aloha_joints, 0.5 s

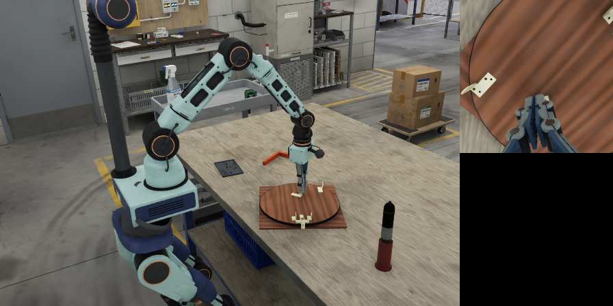R joints 9 42 2 101 -2 37 54, 531 -67 813, 0 0 -100, -87 -49 0, 0. Torso joints 330. Base. Camera -314 -1274 1635, 38 83 -41, 90 -44 -6
[0.158, 0.731, 0.033, 1.759, -0.030, 0.649, 0.947, 0.00, 0.330, 0.000, 0.000, 0.000]

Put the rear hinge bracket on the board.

[0.162, 0.716, 0.039, 1.766, -0.036, 0.658, 0.928, 0.00, 0.331, 0.000, 0.000, 0.000]
